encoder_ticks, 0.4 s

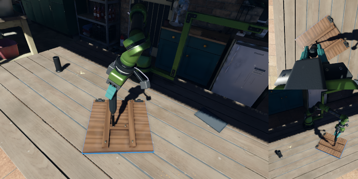R joints -13 35 21 67 -67 107 78, 471 141 231, 8 -35 -93, -97 -22 0, 29. Camera 792 431 593, -67 -40 -62, -57 82 8
1897,2441,2288,2807,1291,3269,2931,29

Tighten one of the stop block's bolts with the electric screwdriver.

1899,2444,2291,2822,1297,3250,2948,0
